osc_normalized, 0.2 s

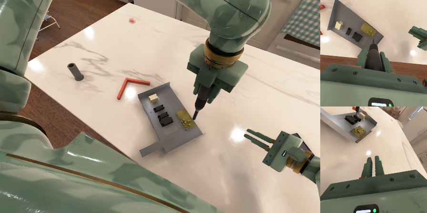R 440 -152 115, 38 82 -42, 77 -3 63, 9. L 396 41 277, 0 0 -100, -22 -98 0, 34. Base. Head 28 58. Camera 128 32 599, 47 25 -85, 47 -88 0

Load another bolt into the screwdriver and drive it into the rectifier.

[0.035, -0.100, -0.014, -0.329, -0.383, 0.272, 0.82, -0.093, 0.247, -0.070, 0.003, -0.001, -0.205, 0.55, 0.000, 0.000, 0.000, 0.000, 0.000]
